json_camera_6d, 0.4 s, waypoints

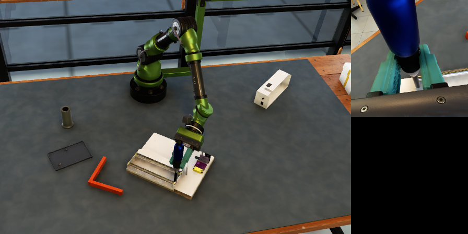R 7 160 1469, -43 84 -33, -89 -35 29, 30. Camera 1243, 7 -73 -68
{"arm": {"position": [0.007, 0.160, 1.469], "rotation": [-0.122, -0.421, -0.899, -0.893, -0.349, 0.285], "gripper": 0.030}}

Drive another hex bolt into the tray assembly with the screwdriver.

{"arm": {"position": [0.008, 0.160, 1.470], "rotation": [-0.127, -0.416, -0.901, -0.894, -0.346, 0.285], "gripper": 0.020}}
